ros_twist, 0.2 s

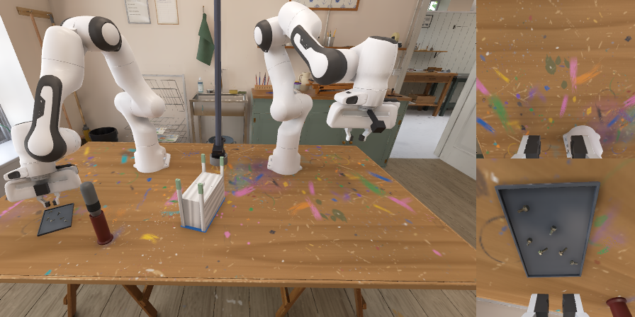R 475 -559 79, 25 13 -96, -48 88 0, 12. L 430 491 330, 1 0 -100, 0 -100 0, 27. Camera 1107 108 591, -89 0 -45, -1 100 1

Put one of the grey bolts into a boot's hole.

right_twist: {linear: {x: 0.006, y: 0.013, z: -0.023}, angular: {x: 0.00, y: -0.03, z: -0.66}}
right_gripper: {position: 0.012}
left_twist: {linear: {x: 0.000, y: 0.000, z: 0.000}, angular: {x: 0.00, y: 0.00, z: 0.00}}
left_gripper: {position: 0.027}
